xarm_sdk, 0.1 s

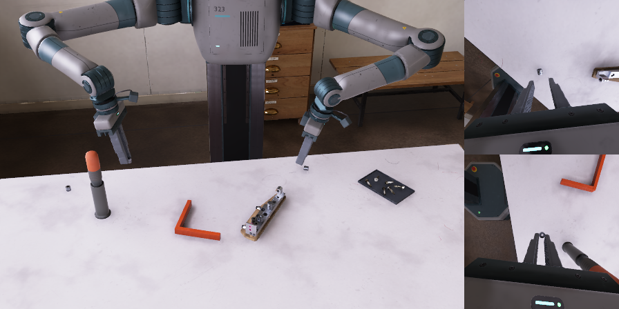R 532 -347 125, 3 17 -98, 99 -16 0, 15. L 433 207 51, -10 -22 -97, 92 -39 0, 40. Base. Camera 1829 -33 1032, -82 1 -57, 1 100 -1
right.set_servo_cartesian([531.7, -347.4, 125.1, -180.0, -10.0, 81.0])
right.set_gripper_position(97)
left.set_servo_cartesian([433.3, 206.9, 51.0, -179.8, 14.2, 66.8])
left.set_gripper_position(263)
base.move(0.0, 0.0, 0.0)

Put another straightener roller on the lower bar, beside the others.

right.set_servo_cartesian([555.3, -283.2, 158.8, -179.9, -10.0, 78.0])
right.set_gripper_position(84)
left.set_servo_cartesian([433.2, 207.0, 51.2, -179.9, 14.2, 66.8])
base.move(-0.1, 0.0, 0.0)
